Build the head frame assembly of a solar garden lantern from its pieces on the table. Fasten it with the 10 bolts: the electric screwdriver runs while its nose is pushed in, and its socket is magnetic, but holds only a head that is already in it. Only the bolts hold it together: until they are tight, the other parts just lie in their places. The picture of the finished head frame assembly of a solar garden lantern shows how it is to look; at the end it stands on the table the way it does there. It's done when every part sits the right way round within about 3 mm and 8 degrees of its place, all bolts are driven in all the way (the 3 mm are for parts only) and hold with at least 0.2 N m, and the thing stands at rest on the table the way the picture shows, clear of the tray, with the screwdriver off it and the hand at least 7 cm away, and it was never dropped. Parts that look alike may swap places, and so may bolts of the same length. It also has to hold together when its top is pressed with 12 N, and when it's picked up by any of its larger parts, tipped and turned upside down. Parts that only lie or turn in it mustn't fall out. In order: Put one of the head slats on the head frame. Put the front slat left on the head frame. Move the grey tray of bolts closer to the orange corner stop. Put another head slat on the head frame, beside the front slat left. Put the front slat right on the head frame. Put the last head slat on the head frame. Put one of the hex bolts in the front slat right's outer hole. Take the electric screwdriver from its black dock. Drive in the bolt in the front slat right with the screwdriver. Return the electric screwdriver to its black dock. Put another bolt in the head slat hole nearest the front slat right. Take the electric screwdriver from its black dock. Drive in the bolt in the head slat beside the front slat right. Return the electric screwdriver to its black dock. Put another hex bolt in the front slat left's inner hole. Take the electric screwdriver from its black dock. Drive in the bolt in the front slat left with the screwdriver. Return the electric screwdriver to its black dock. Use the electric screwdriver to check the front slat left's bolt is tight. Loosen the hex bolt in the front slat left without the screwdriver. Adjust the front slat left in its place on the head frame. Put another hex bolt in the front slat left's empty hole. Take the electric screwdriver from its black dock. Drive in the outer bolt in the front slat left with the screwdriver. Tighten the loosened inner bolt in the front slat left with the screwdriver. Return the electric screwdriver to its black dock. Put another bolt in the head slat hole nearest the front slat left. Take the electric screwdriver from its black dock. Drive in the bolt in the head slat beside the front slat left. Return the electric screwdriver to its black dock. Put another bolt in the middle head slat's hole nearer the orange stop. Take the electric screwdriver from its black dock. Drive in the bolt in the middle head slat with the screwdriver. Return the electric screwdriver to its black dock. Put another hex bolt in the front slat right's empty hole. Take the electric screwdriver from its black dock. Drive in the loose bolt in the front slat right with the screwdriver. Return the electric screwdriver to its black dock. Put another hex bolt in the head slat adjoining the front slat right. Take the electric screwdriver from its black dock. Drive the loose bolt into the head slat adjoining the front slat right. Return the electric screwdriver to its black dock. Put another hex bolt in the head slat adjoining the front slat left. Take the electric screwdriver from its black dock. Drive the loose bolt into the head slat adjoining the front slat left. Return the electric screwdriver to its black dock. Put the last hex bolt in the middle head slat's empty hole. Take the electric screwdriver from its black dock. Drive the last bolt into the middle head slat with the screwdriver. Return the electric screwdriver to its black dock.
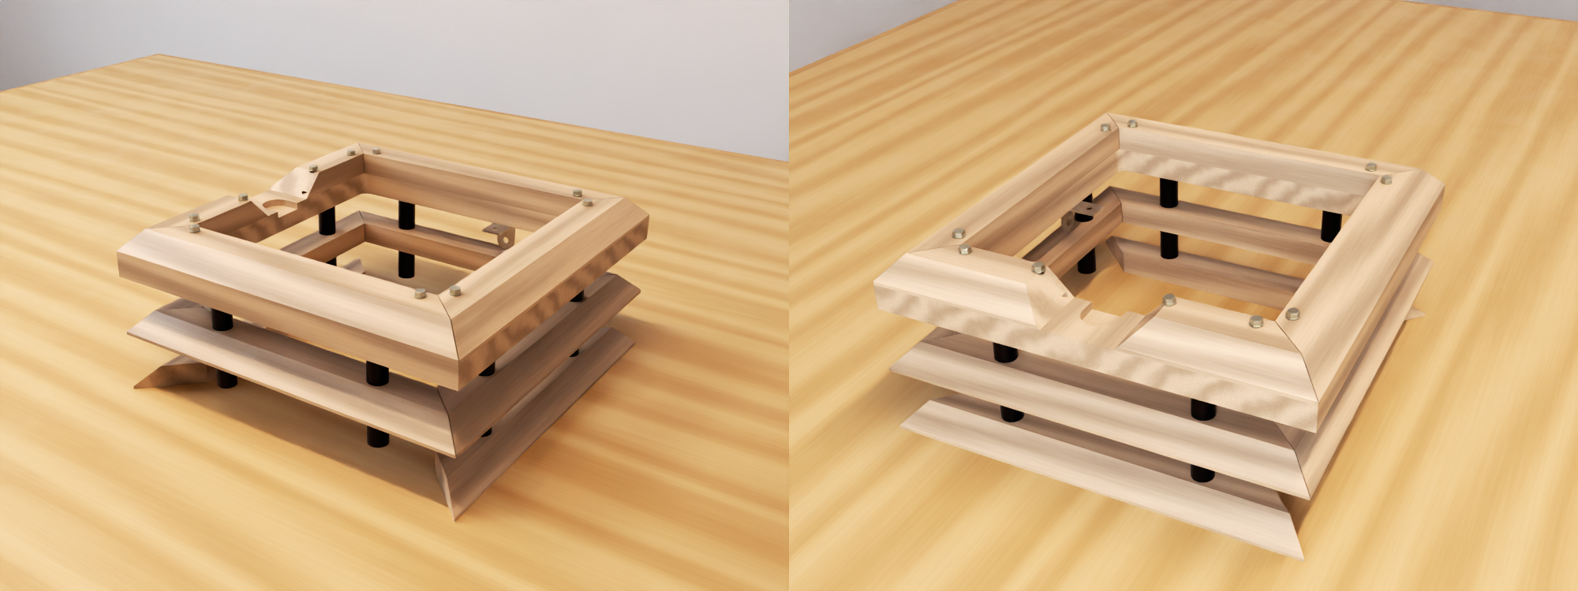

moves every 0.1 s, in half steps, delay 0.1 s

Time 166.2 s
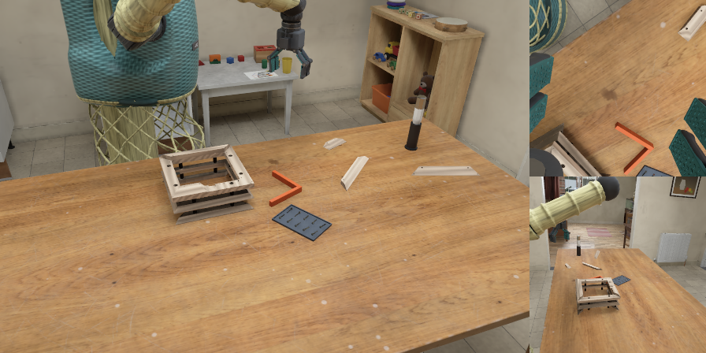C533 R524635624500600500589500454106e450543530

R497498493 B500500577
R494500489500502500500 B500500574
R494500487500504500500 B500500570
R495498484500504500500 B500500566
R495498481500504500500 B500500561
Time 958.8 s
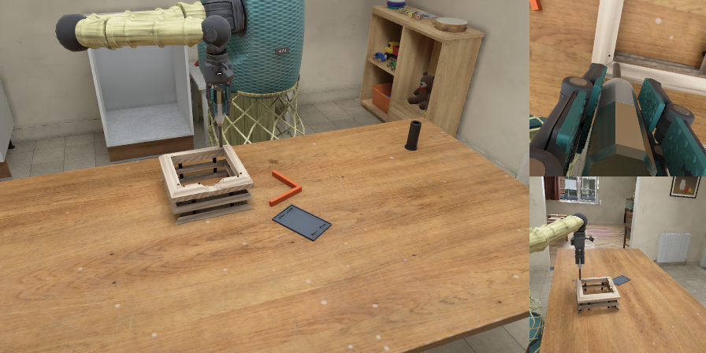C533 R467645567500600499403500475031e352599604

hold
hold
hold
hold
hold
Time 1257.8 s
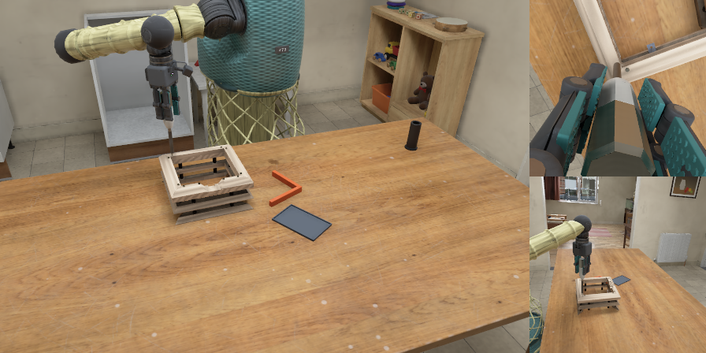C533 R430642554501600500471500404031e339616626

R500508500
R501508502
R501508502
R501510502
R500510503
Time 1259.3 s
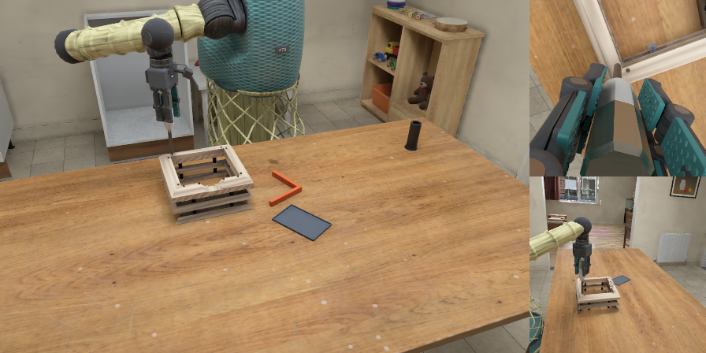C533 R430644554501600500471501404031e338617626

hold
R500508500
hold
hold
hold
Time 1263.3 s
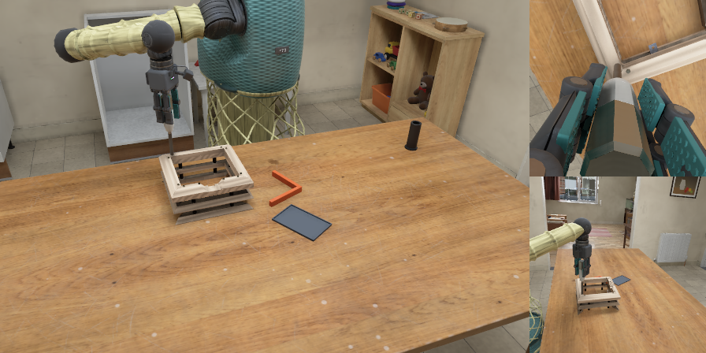C533 R430645554501600500471500404031e338616627

hold
hold
hold
R502508499
hold
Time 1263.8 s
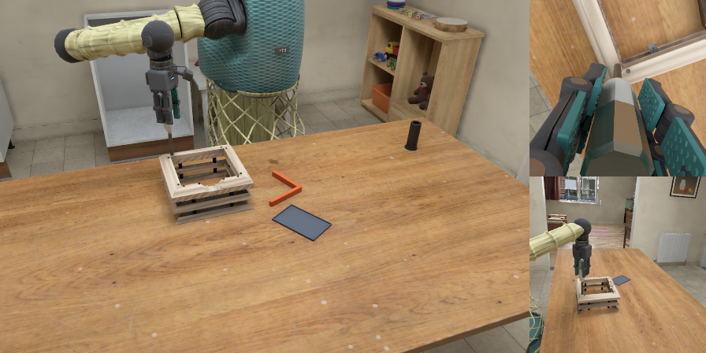C533 R430645554501600500471501404031e338616627

hold
hold
R502508499
hold
R502508499
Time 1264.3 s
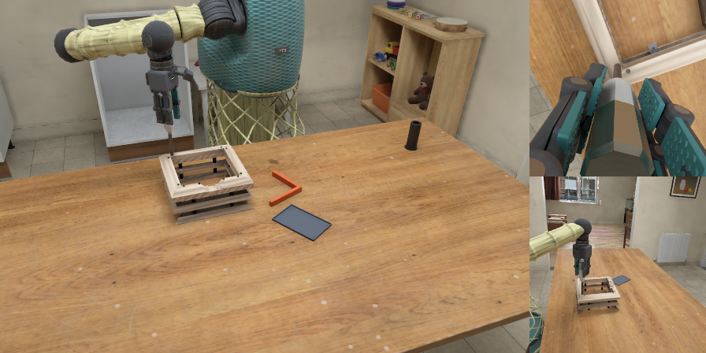C533 R430646554501600500471501404031e338616626

hold
hold
R502510499
hold
hold
hold
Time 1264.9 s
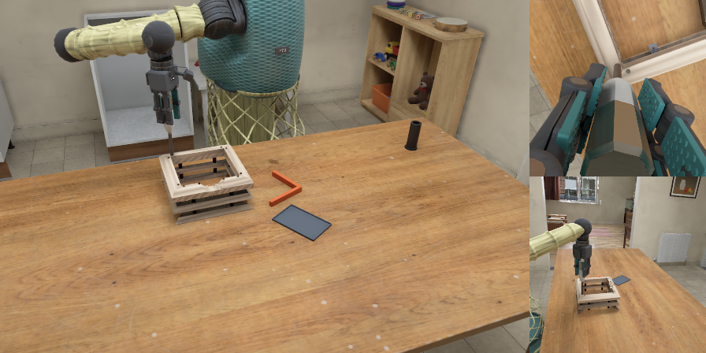C533 R430646554501600501471501404031e338616626

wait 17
R500508500
R500504500
R500500500
R500494500
R502488499
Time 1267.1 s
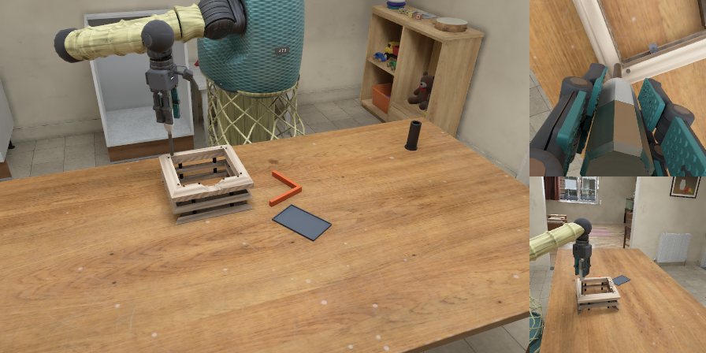C533 R430645554501600501471501404031e338616626

R502482499
R502464499
R501448502
R504442502
R504440502
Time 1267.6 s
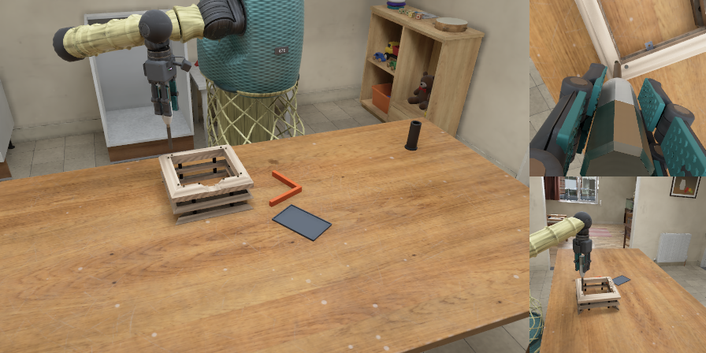C533 R429637553502600500471500404031e339614625

R510446502
R521454506501498502500
R537468514501496502500
R554484518500494500500
R570496523500492500500
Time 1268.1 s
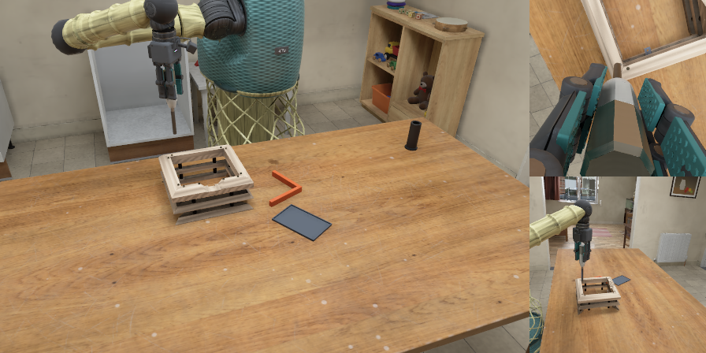C533 R435626555501600501473501404031e341607620

R585498529500490500500
R595498531499488498500e530428460
R602498533499488498500
R604498537500488497500
R607498537502488499500
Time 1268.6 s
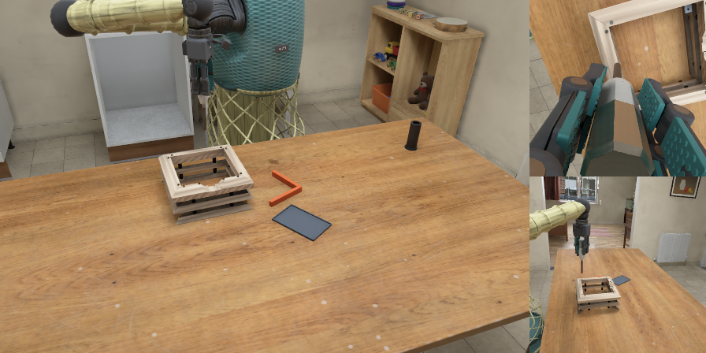C533 R459626563500600500482500402031e348590610

R605494534502490499500
R603494535499488498500
R601496536499488498500
R604496537500488497500
R606498535500488497500e589434454
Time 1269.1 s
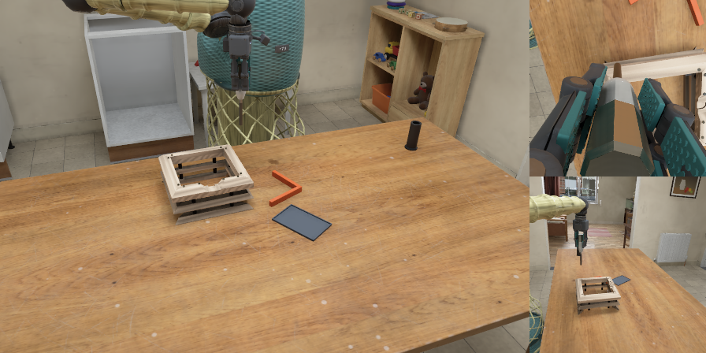C533 R489625573500600500494500400031e371564593

R603498535502488499500
R600498535500488500500
R601498536499490498500e598450459
R603498535500490497500
R602498531500488497500
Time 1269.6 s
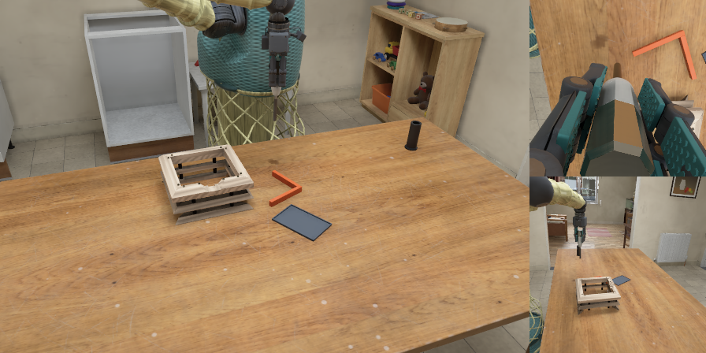C533 R514625581500600500503500400031e392551584

R605496531500488497500e608462472
R606496535499488498500
R606496535499488498500e612472479
R603496535500488497500
R600498535502488499500e607482486
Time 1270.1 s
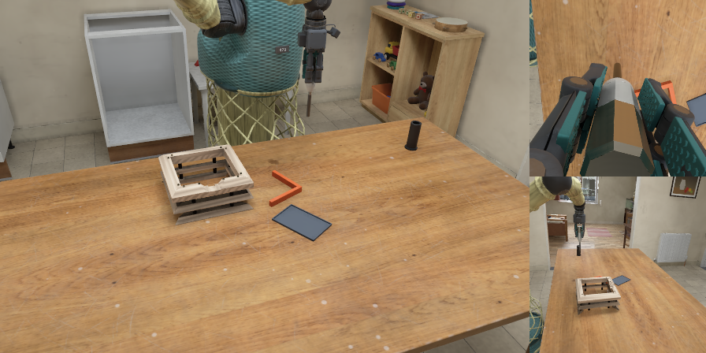C533 R541625590500600500514500401031e422540577

R599498533500488500500
R602500533499488498500e607490493
R606498535499488498500
R606498535500488497500e611498500
R605498534500488497500
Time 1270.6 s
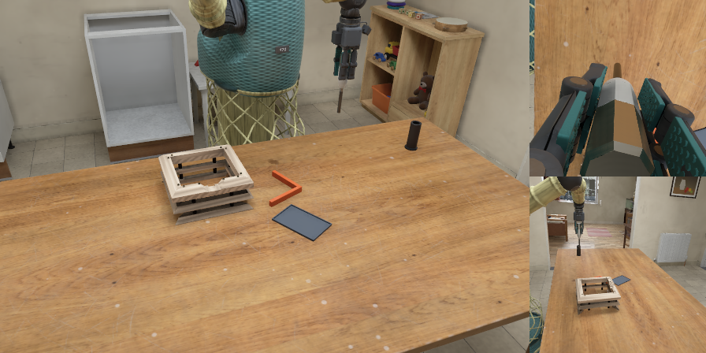C533 R568625599500600500525500403031e452536575

R602498533500488497500e604504508
R600496532499488498500
R600496532499488498500e599508515
R602496533499490498500
R603500532499490498500e599516520
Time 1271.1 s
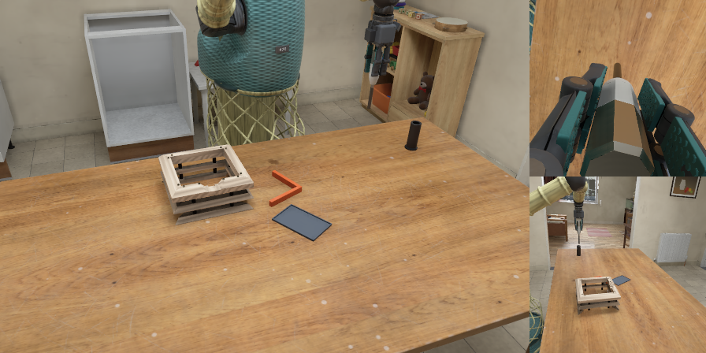C533 R595625608500600500535500406031e480536577

R603500532500488497500
R602500533502488499500
R600498532499488498500e593520533
R598498532499488498500
R592498528499490498500
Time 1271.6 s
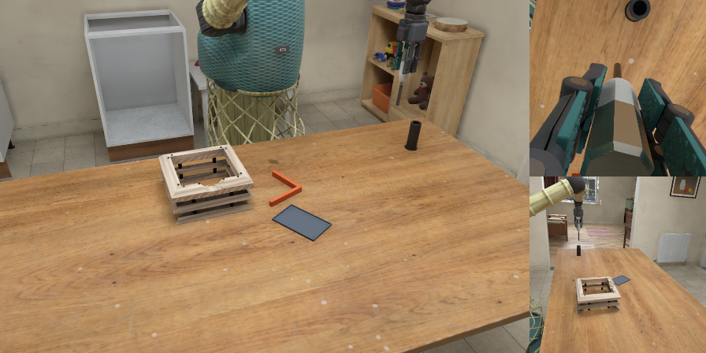C533 R622626616500600500545500411031e506541585

R580496523499492498500e569520531
R568494520500492497500
R553502514500494497500
R537516511499496498500
R522534508
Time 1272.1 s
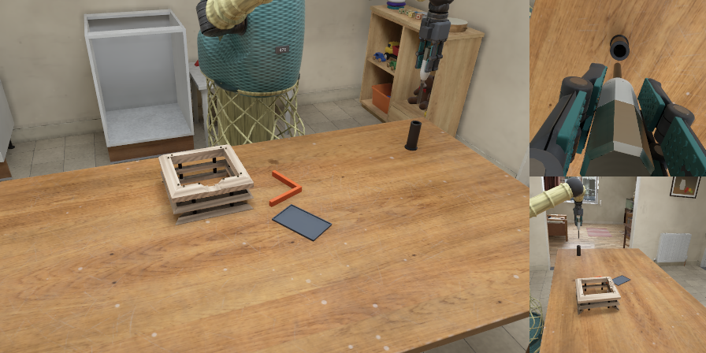C533 R641627622500600500551500414031e525546593

R508550504e513528494
R499562498
R497568497
R500572500e512534490
R500576503
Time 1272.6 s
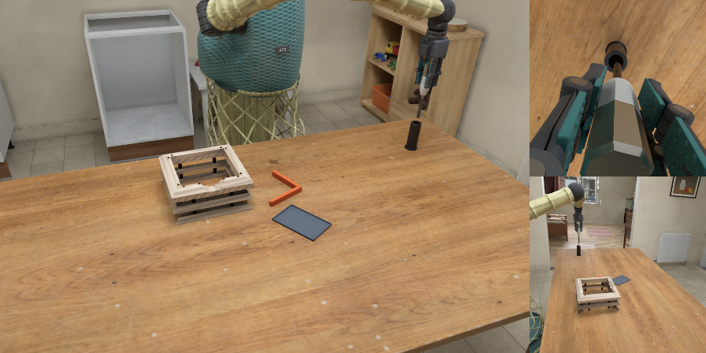C533 R642642622501600500552500414031e529553593

R498574501
R498568501e511536494
R500558503
R498554501
R499544498
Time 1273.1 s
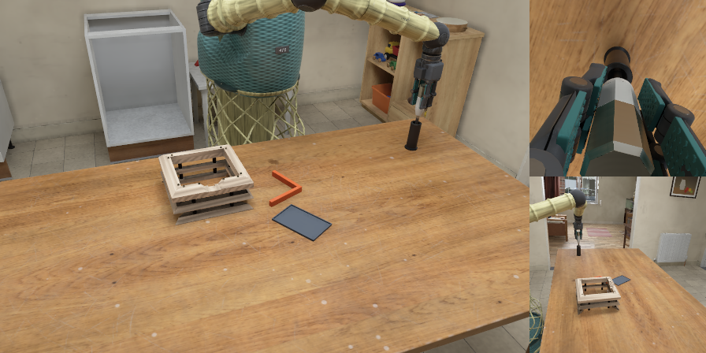C533 R642661623500600500552500414031e533563591

R499536498
R499526498e503520495
R500518500
R500508500
hold
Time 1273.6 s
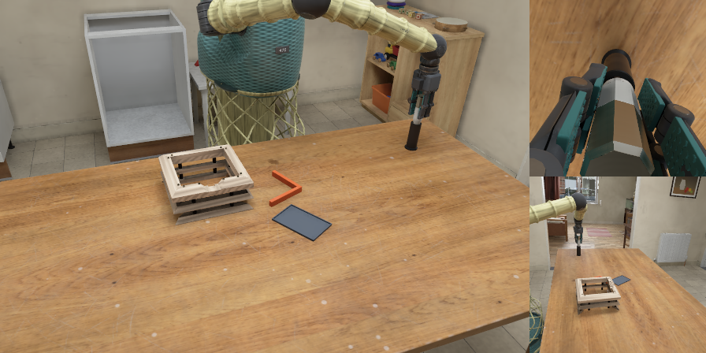C533 R642670623500600500552500414031e535568590

hold
hold
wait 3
R500500500500500500518
hold
hold
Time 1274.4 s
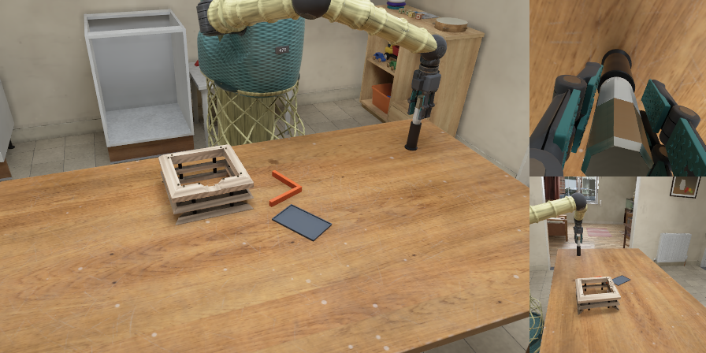C533 R642670622500600500552500414050e535568590

hold
hold
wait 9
R500500500500500500505
R500494500
R498486501
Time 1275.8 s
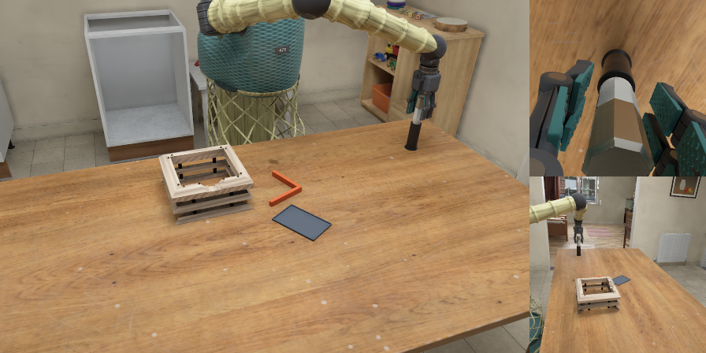C533 R642670622500600500552500414055e535568590

R498472501
R500460500500500500505
R500444500e488472502
R500432500500500500504
R500428500e484466503
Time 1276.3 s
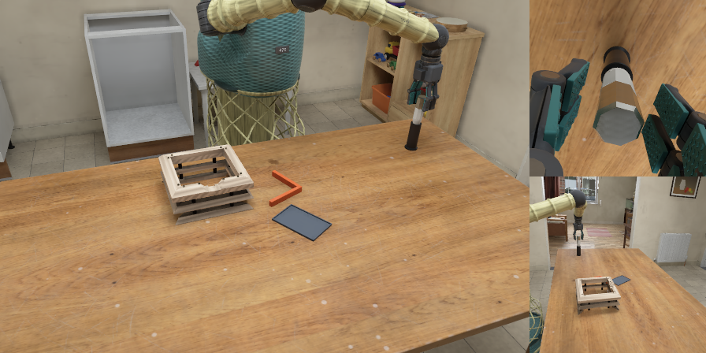C533 R642660623501600500552500414063e533563591

R500430500500500500503
R500438500
R500446500e490476503
R498458501
R500468500500500500503
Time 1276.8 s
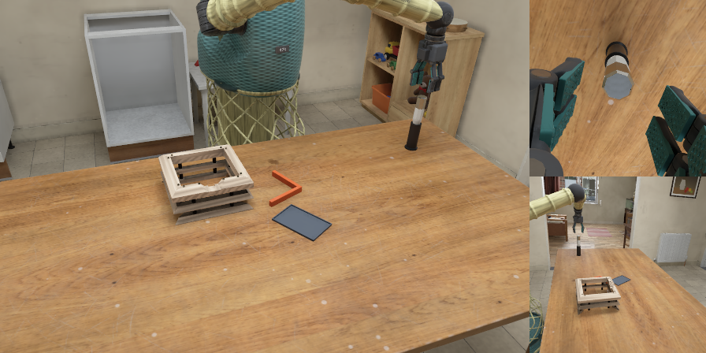C533 R642642623501600500552499414067e529554592

R500478500
R500486500
R500494500
hold
hold
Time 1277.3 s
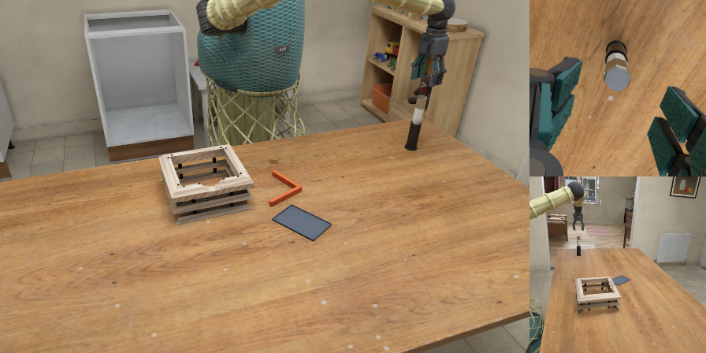C533 R642638622501600500552499414070e529552593

hold
hold
hold
hold
hold
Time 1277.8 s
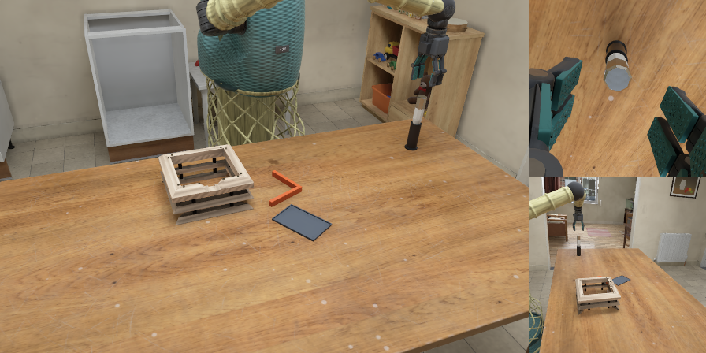C533 R642638622501600500552499414070e529552593

hold
hold
hold
hold
hold
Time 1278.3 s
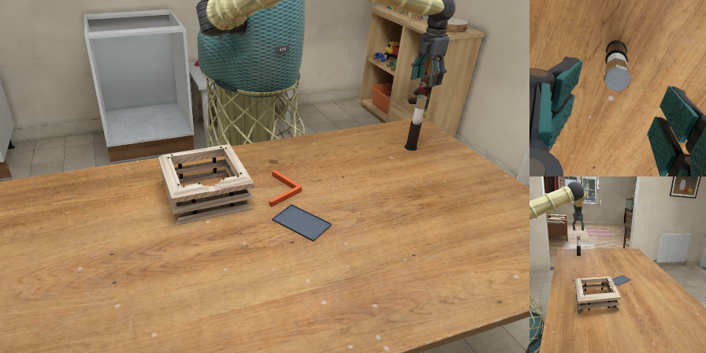C533 R642638622501600500552499414070e529552593

done
